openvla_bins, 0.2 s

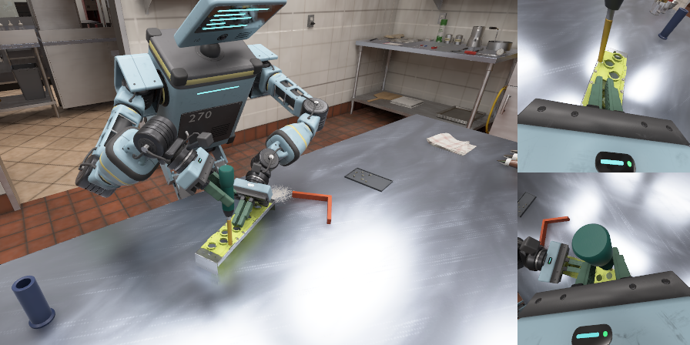R -70 55 723, 72 63 30, -6 49 -87, 29. L -56 135 850, -36 80 -49, -92 -20 35, 7. Base. Camera 601, 0 -87 -49

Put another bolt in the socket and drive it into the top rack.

128 127 127 128 128 128 0 128 128 128 128 128 128 20 128 128 128
